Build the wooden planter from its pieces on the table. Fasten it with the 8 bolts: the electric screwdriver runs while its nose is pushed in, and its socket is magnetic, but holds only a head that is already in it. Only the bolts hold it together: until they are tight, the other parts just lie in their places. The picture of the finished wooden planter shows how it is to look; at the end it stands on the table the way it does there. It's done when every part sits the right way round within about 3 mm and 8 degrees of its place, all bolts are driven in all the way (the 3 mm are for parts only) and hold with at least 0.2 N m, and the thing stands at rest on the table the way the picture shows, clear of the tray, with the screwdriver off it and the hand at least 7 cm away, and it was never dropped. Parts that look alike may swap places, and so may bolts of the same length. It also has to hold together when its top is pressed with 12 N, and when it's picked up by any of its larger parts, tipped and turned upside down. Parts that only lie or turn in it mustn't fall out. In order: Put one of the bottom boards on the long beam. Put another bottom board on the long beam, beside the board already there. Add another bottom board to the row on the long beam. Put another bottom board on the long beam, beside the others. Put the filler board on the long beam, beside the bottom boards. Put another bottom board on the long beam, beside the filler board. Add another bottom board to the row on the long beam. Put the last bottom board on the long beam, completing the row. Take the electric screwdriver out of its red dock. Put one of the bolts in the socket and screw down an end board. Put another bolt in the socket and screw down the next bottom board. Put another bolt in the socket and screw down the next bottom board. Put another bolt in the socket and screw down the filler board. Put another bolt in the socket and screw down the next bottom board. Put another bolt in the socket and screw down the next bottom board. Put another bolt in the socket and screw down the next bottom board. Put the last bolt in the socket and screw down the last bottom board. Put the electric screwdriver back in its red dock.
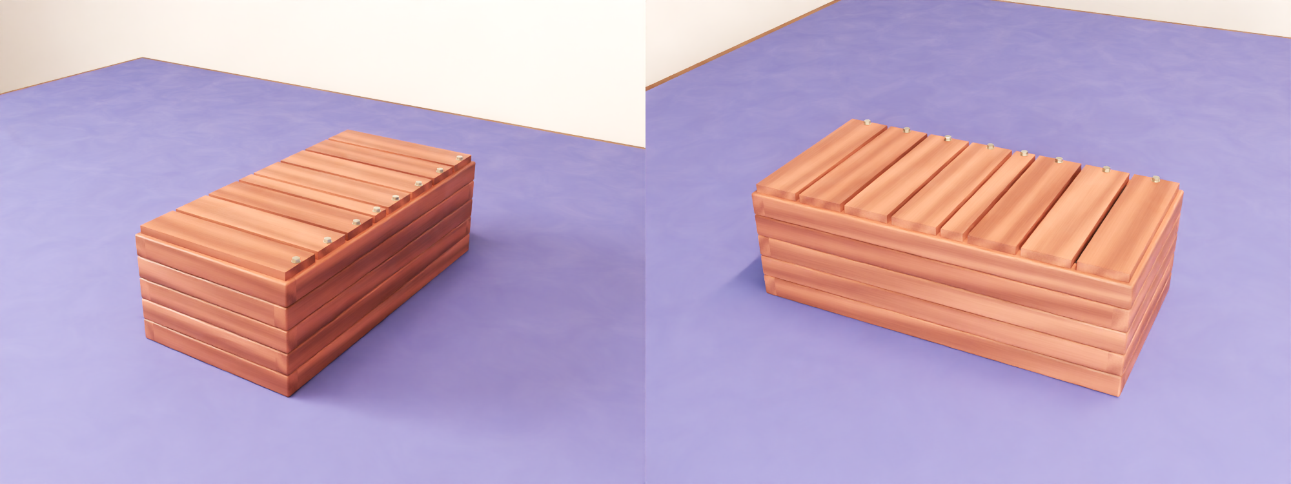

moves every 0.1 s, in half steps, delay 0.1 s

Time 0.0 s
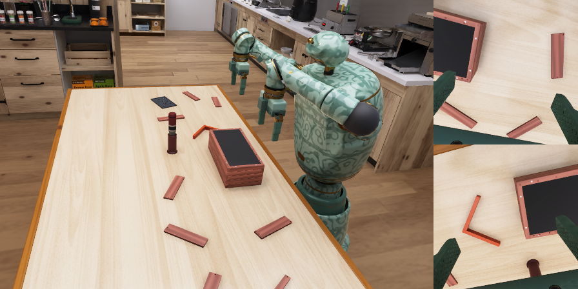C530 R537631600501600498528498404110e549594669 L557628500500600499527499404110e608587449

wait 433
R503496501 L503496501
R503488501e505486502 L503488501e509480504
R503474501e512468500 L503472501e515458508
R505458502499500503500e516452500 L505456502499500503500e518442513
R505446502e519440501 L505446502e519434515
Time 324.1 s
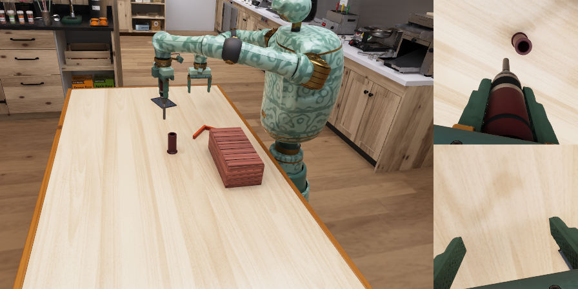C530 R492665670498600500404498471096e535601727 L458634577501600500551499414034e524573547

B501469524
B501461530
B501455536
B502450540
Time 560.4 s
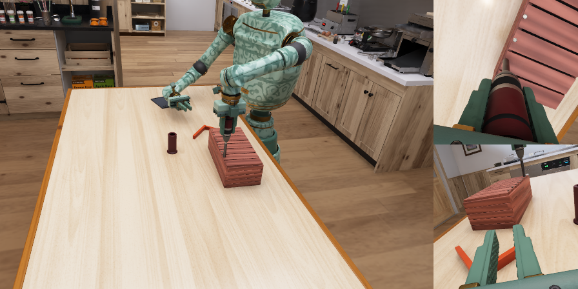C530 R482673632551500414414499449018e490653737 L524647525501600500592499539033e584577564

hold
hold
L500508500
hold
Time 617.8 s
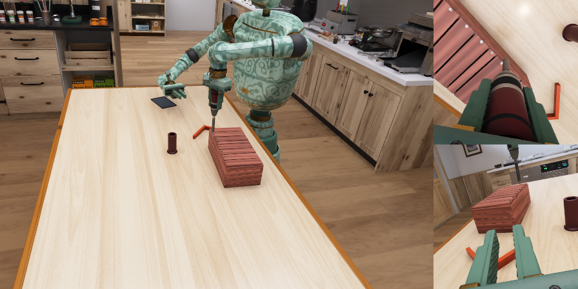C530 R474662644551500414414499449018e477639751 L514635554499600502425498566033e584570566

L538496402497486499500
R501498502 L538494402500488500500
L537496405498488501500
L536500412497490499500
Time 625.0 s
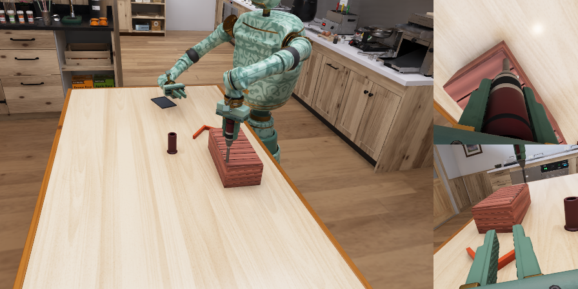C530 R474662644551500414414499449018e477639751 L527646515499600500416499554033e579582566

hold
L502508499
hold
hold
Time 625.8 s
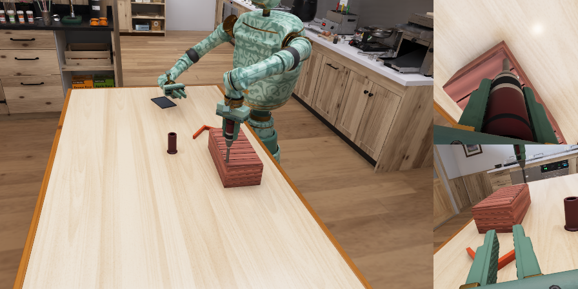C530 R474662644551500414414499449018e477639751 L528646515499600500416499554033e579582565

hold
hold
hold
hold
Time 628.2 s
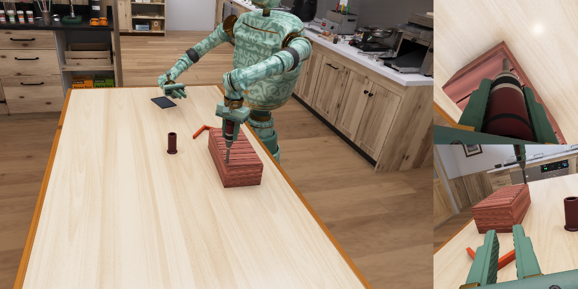C530 R474662644551500414414499449018e477639751 L527647515499600500416499554033e579583566

hold
hold
hold
hold
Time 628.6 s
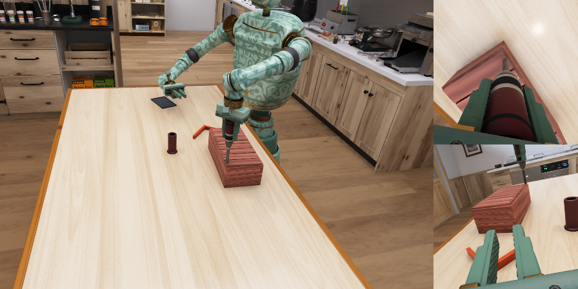C530 R474662644551500414414499449018e477639751 L527647515499600500416500554033e578583566

hold
hold
hold
hold
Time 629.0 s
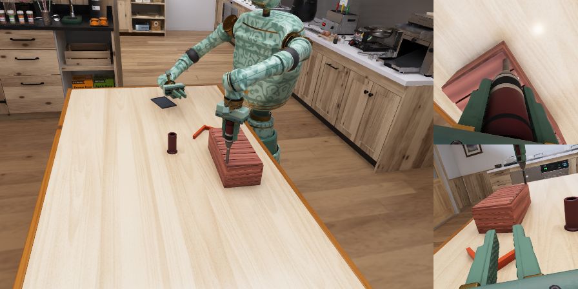C530 R474662644551500414414499449018e477639751 L527647515499600500416500554033e578583566

hold
hold
hold
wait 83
L502500499
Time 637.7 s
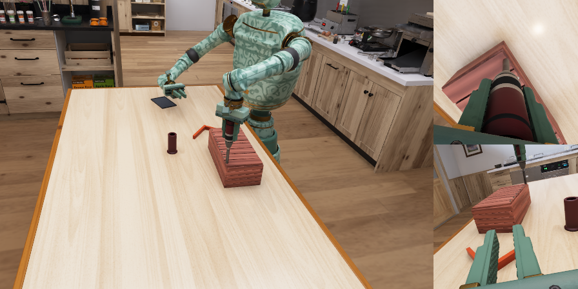C530 R474662644551500414414499449018e477639751 L527647515499600500416500554033e578583566

L502488499
L502474499
L500462500
L499450503
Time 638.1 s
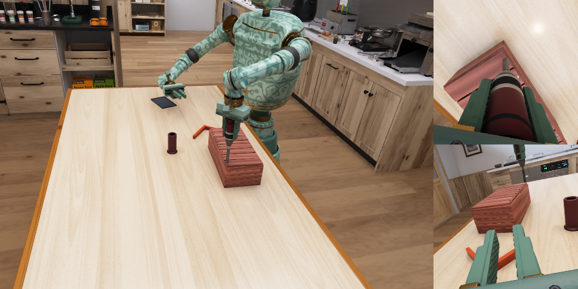C530 R473662644551500414414499449018e477639751 L527644515499600501416499554033e579582565

L499446503
L500444500
L501452502
L501468502
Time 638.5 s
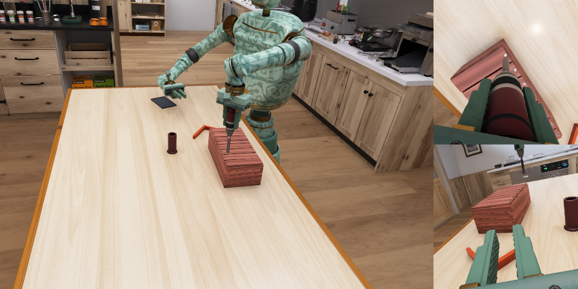C530 R473662644551500414414499449018e477639751 L527633515499600500416499554033e578576566

L501484502
hold
hold
hold
L501496502 B500500499
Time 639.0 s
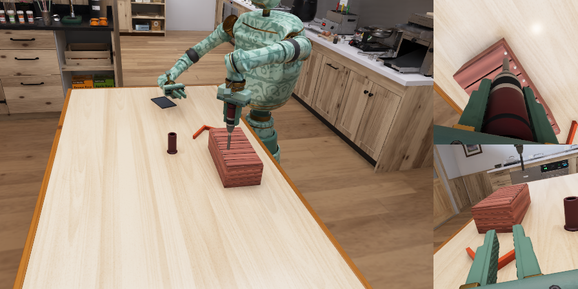C530 R474662644551500414414499449018e477639751 L527631515499600500416499554033e578575567

B500500491
B500500476
B500500460
B500500447
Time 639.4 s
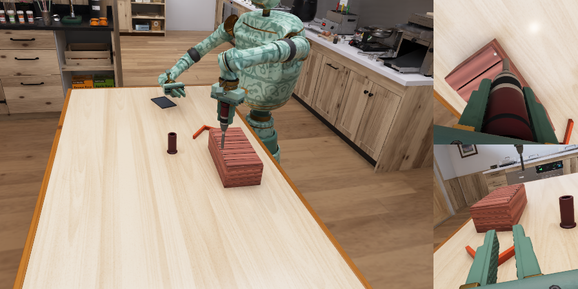C530 R471662649547500412412499453018e479639755 L519631518499600501419499558033e574575567

B499500437
B499500431
B500500432
B500500438
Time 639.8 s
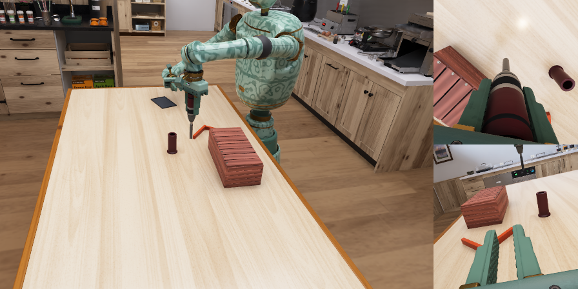C530 R465662672530500404405499470018e491639773 L487631533499600501431499573033e551575571

B500500448
B500500461
B500500478
hold
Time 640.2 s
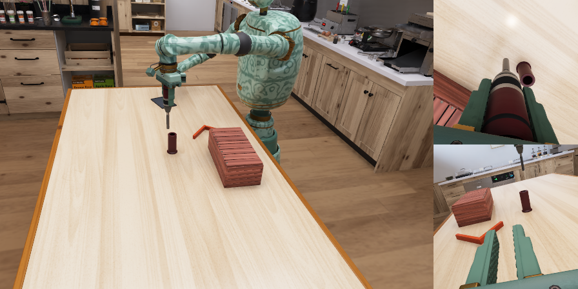C530 R462662688516500401401499484018e504639786 L465631549500600500442499581033e532575578

hold
hold
hold
hold
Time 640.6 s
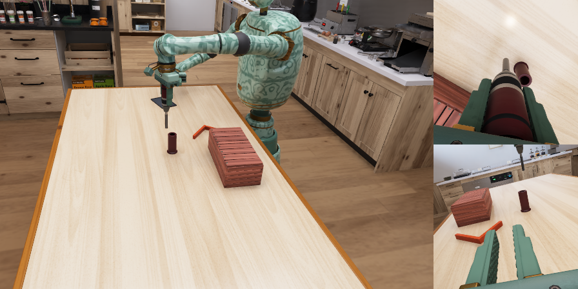C530 R462662689516500401401499484018e505639787 L465631549499600501442499582033e531575578

hold
hold
hold
hold
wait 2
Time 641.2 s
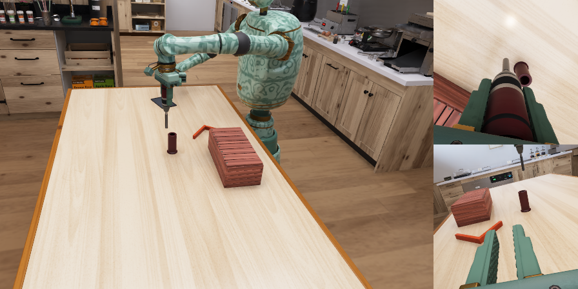C530 R462662689516500401401499484018e505639787 L465631549499600501442499582033e531575578

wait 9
L502500508500504500500
L502508524500510500500
L500516546500518500500
L500524564501530502500
L499530573501538502500
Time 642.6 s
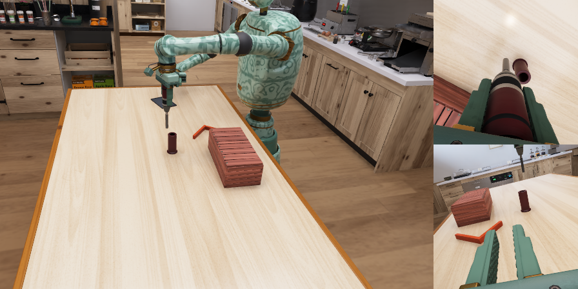C530 R462662689516500401401499484018e505639787 L465633553500600500448500585033e533574576

L499534573502538499500
L499534560502530499500
L500532537
L502522517501504502500
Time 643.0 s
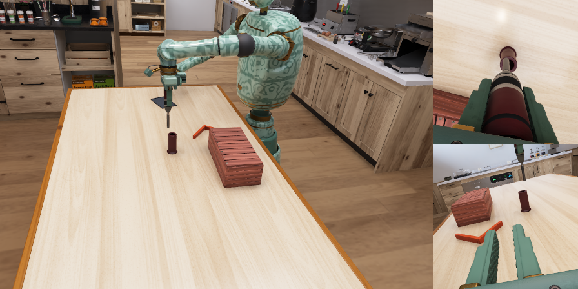C530 R462662689516500401401499484018e505639787 L464641569500600501473499596033e535576574

L503510505
hold
hold
hold
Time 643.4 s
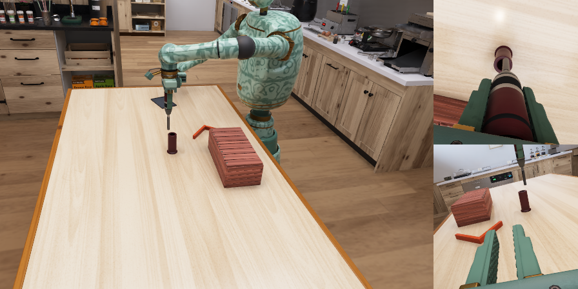C530 R462662689516500401401499484018e505639787 L464644570499600501474499596033e536577574

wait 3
L503498501
L515514503
L528534505
L528560505
L515578503
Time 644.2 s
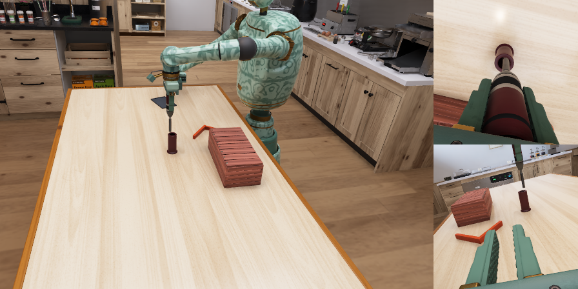C530 R462662689516500401401499484018e505639787 L466648571499600501474499596033e538578572

L505580502
L501564502
L501544502500500500500
L501532502
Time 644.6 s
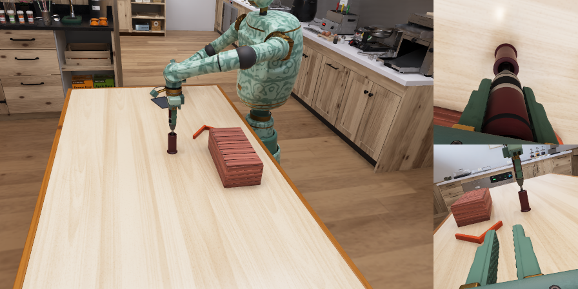C530 R462662689516500401401499484018e505639787 L468664571500600501473499596033e537586571

L501526502
L501524502
L502514499
L503504501
